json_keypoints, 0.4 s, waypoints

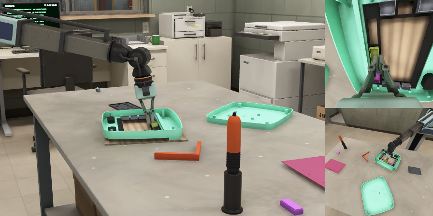R 678 -457 36, 12 -10 -99, -95 27 -15, 0. Base. Camera 70 -1980 473, 38 89 -23, 92 -40 -1
{"arm": {"points": [662.8, -445.2, 154.8, 687.1, -459.5, 37.8, 668.0, -454.1, 34.8]}, "base": [0.0, 0.0, 0.000]}

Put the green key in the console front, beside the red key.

{"arm": {"points": [674.6, -451.8, 154.8, 687.5, -459.1, 35.3, 668.3, -453.6, 34.6]}}
